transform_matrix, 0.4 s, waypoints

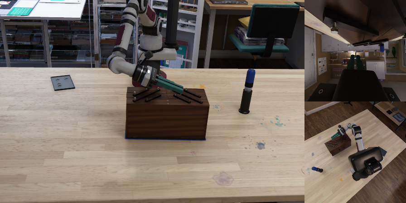R 474 66 207, 14 93 -33, -97 19 13, 6. Camera 1669 -161 808, -87 9 -48, 8 100 4
matrix: -0.182 -0.974 0.136 0.474 -0.309 0.188 0.932 0.066 -0.934 0.128 -0.335 0.207; gripper: 0.006

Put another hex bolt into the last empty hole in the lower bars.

matrix: -0.078 -0.989 0.123 0.478 -0.272 0.140 0.952 0.094 -0.959 0.041 -0.280 0.187; gripper: 0.000
